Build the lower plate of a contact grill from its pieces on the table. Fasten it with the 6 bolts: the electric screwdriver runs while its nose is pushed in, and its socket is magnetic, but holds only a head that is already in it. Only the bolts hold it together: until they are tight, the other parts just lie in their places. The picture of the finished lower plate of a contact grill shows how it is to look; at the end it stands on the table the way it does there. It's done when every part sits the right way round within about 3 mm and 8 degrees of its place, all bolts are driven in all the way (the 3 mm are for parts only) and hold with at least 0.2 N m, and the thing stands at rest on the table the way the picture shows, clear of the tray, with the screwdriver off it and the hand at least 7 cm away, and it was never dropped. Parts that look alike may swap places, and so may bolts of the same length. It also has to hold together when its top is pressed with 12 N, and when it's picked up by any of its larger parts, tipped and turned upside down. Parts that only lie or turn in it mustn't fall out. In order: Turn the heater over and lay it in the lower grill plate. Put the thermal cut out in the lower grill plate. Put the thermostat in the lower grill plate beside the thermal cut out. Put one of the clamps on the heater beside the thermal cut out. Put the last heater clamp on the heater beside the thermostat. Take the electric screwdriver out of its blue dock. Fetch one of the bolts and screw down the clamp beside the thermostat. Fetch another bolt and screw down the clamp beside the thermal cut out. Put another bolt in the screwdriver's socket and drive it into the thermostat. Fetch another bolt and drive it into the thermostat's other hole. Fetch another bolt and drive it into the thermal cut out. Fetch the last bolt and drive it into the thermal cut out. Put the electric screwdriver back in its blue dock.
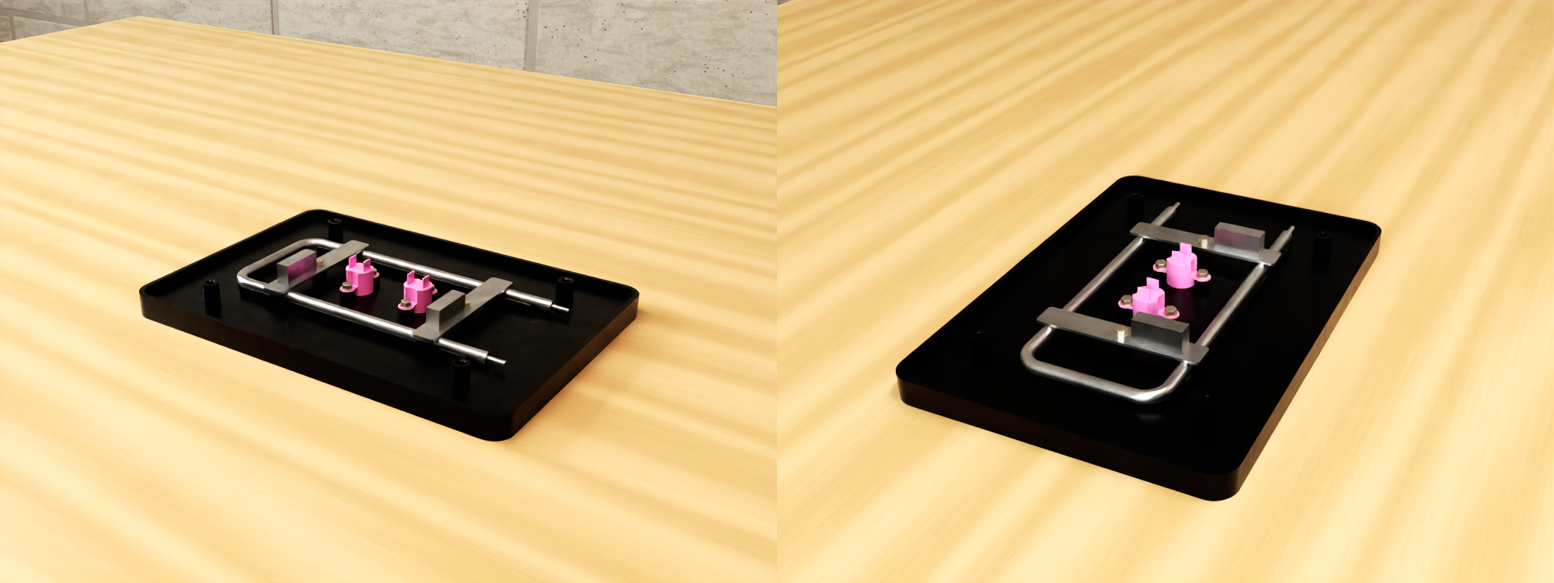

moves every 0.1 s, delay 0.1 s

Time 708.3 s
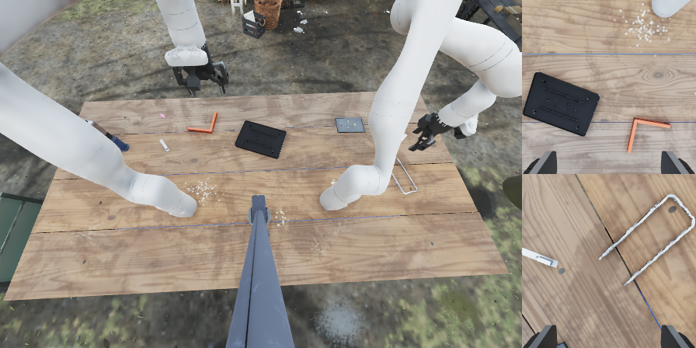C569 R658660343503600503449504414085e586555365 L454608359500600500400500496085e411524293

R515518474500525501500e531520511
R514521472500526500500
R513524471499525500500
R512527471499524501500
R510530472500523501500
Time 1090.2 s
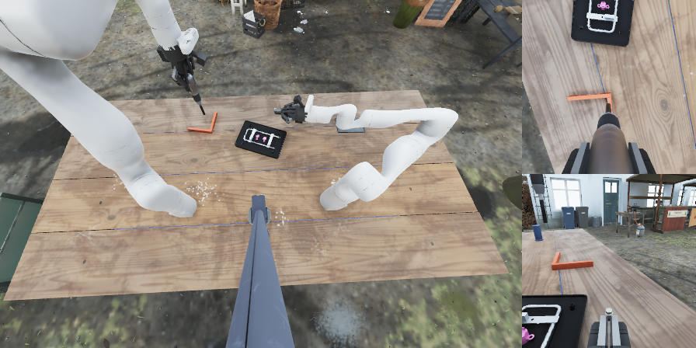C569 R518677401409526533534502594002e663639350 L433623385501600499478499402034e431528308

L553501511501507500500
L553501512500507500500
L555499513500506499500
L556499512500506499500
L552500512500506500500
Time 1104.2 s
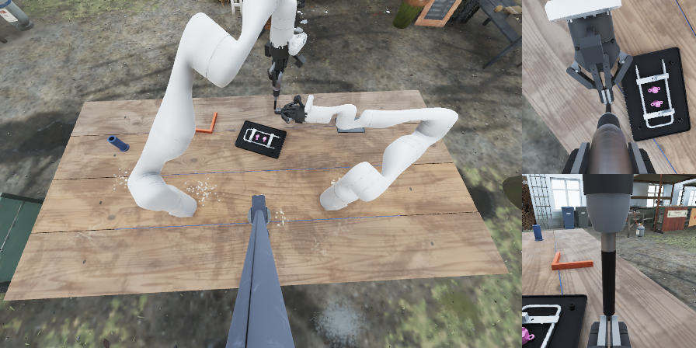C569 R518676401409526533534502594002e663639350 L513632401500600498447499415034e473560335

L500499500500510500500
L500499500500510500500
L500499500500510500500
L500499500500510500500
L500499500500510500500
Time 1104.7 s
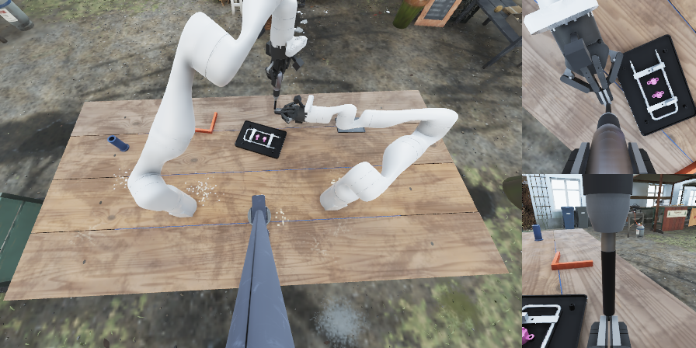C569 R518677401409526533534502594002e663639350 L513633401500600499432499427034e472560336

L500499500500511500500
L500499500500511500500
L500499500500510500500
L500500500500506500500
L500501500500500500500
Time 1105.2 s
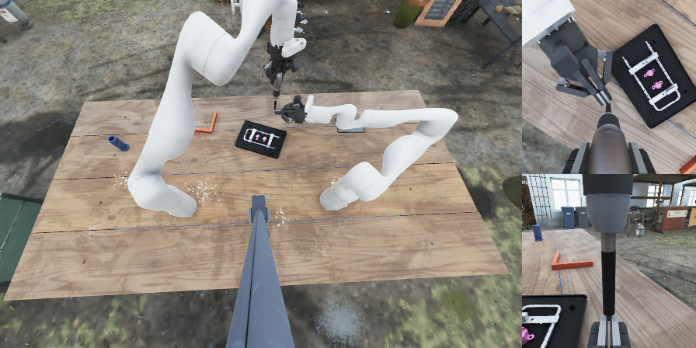C569 R518677401409526533534502594002e663639350 L513632402500600499420499440034e472560336

hold
L500501500
L500501500500499500500
hold
hold
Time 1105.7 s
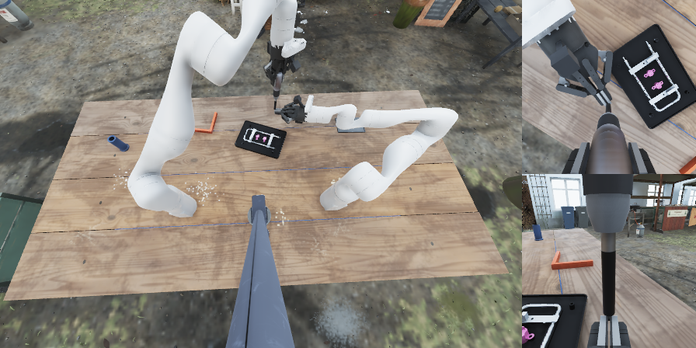C569 R518677401409526533534502594002e663639350 L513633402500600499421499439034e472560336

Le523512488
hold
hold
hold
hold
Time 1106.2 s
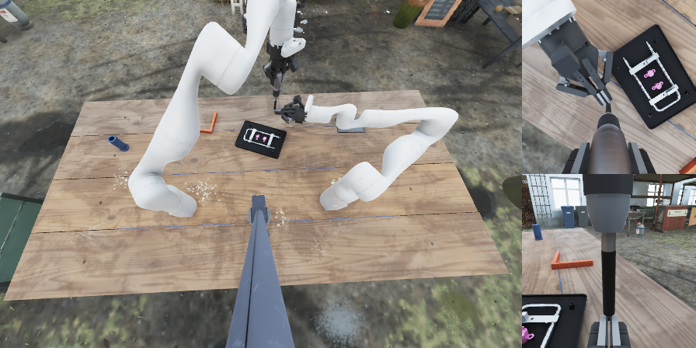C569 R518677401409526533534502594002e663638350 L513633402500600499421499439034e477563333

hold
hold
hold
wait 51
R500500500500500500514
R500500500500500500503
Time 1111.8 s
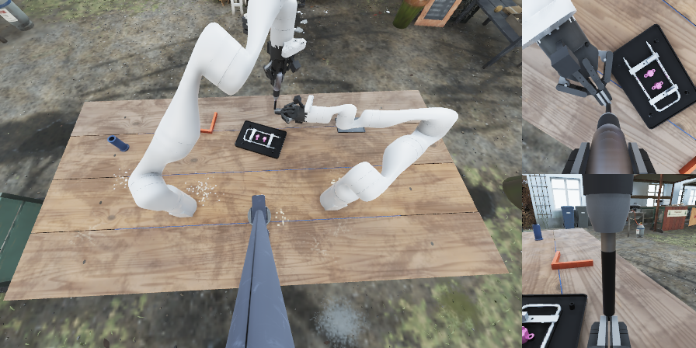C569 R518677401409526533534502594002e663638350 L513633402500600499421499439034e478563333

R504498499 L500498498
R512497496 L499493495
R523495495 L498493487500495500500
R533497495498500498500 L496503477500488500500
R540497496496500494500 L495510467500482500500
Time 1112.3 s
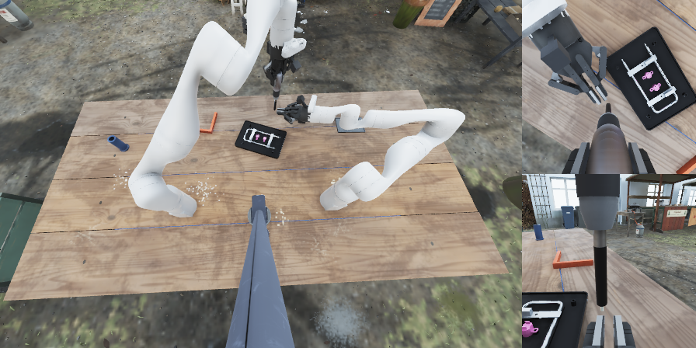C569 R523675399409526533535502594008e666635346 L512632399500600498423499437034e478561331

R547498498492501489500 L494509462500479500500
R550499498489502485500e491396481 L495508461500477500500
R552502497488502483500 L496512461500477501500
R553503497488503482500 L497516463500479501500
R556503498487504481500e452404487 L496518470500483501500
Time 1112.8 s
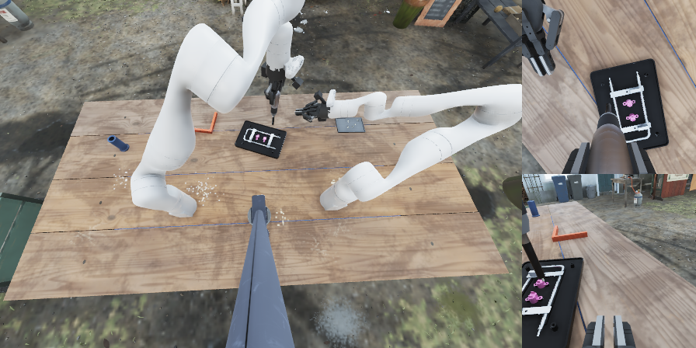C569 R547675397417548530538508592008e666594334 L510638380501600498452499412034e478552309

R557502498487504480500 L496517478500487500500
R559502499487504480500 L497515487500493500500
R560503499488504480500 L499512494
R559502500488505480500 L499506499
R558501500489506479500
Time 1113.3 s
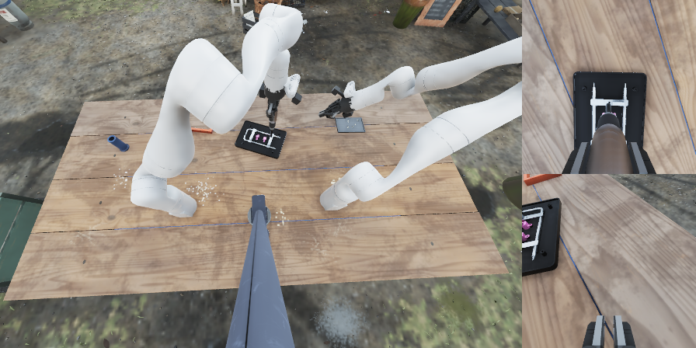C569 R577676395441578521549514586008e641555329 L508647369501600499470500405034e479550299

R558499499489506479500
R558499498489506479500
R557502498490506478500
R556507498491506478500
R555513500492506480500
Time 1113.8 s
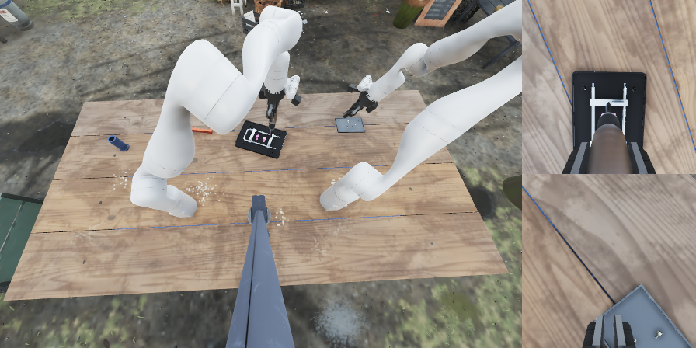C569 R607676394474596509562510577008e620542332 L508648369501600499470499405034e479550299

R550518501493505483500
R536523502495503488500
R523525502497501492500
R511522502
R504516501500500498500
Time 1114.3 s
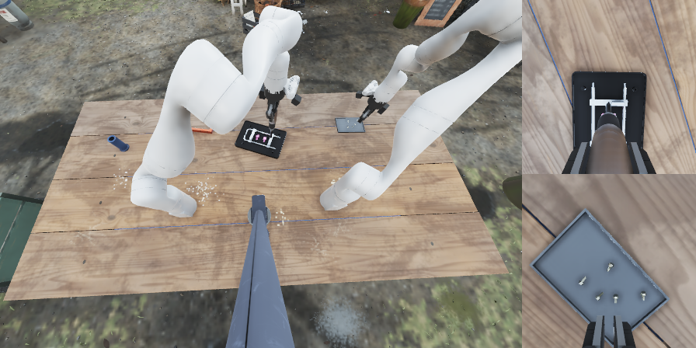C569 R628686394498600500569502572008e615547344 L508648369501600499470499405034e479550299

R500508501
R500503500
hold
hold
hold
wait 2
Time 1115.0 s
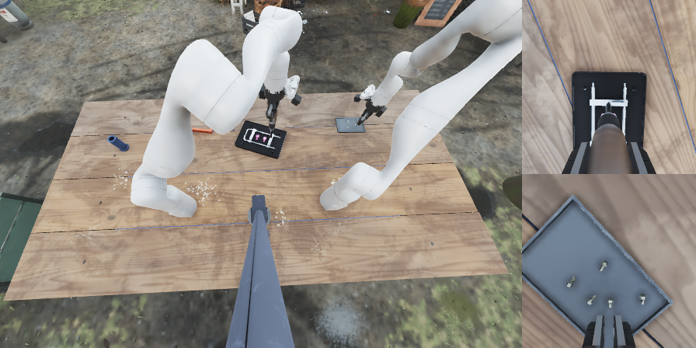C569 R629690394499600500569501572008e615549347 L508648369501600499470499405034e479550299

hold
hold
hold
hold
hold
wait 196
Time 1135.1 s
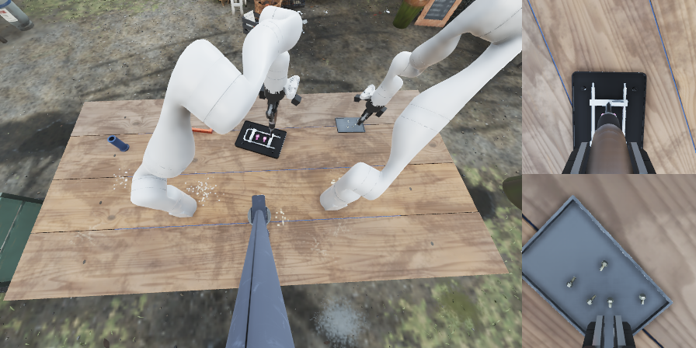C569 R629690394499600500569501572008e615549347 L508648369501600499470499405034e479550299

hold
hold
hold
hold
hold
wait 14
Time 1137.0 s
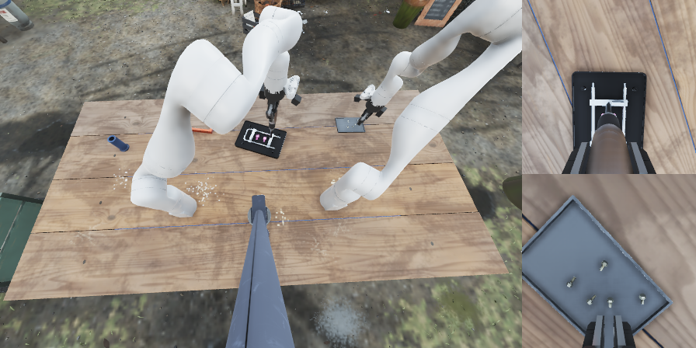C569 R629690394499600500569501572008e615549347 L508648369501600499470499405034e479550299

hold
hold
hold
hold
hold
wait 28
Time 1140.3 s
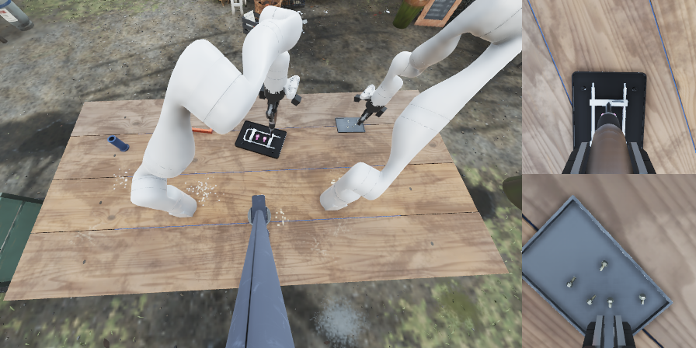C569 R629690394499600500569501572008e615549347 L508648369501600499470499405034e479550299

hold
hold
hold
hold
hold
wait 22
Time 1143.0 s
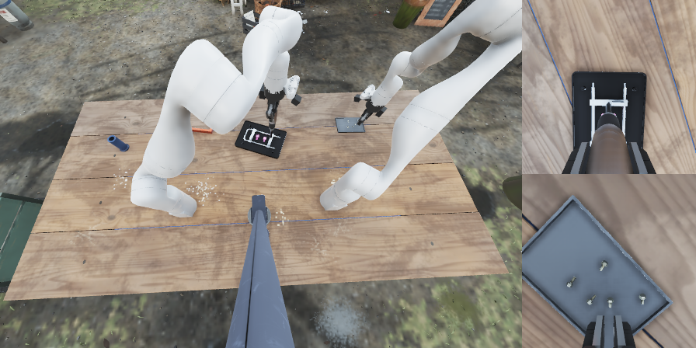C569 R629690394499600500569501572008e615549347 L508648369501600499470499405034e479550299

hold
hold
hold
hold
hold
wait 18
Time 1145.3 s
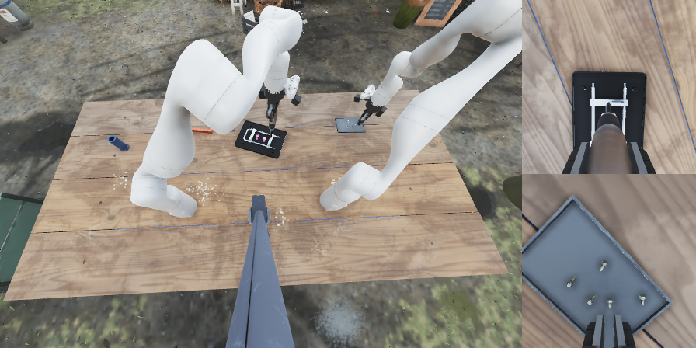C569 R629690394499600500569501572008e615549347 L508648369501600499470499405034e479550299

hold
hold
hold
hold
hold
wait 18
